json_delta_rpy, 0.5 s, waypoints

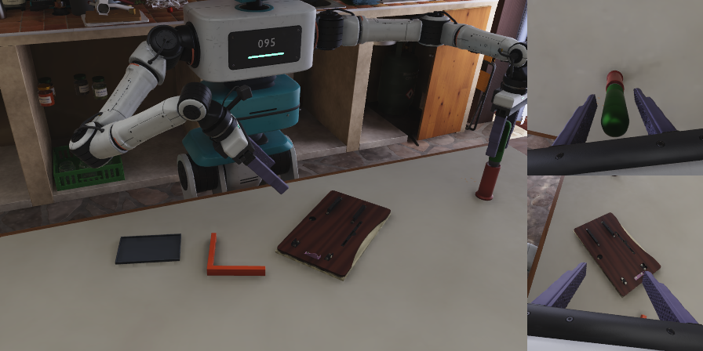R 413 -98 195, 12 65 -75, 98 -17 0, 100. L 465 553 157, 0 0 -100, 34 -94 0, 66. Base. Camera 1269 -531 774, -77 37 -52, 42 91 2

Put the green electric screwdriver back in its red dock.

{"right": {"position": {"x": -0.1, "y": 0.0, "z": 0.0}}, "left": {"position": {"x": 0.4, "y": -0.1, "z": 78.5}, "rotation": {"roll": 0.1, "pitch": 0.1, "yaw": 0.0}}, "base": {"forward": 0.0, "left": 0.1, "turn_left": 0.0}}
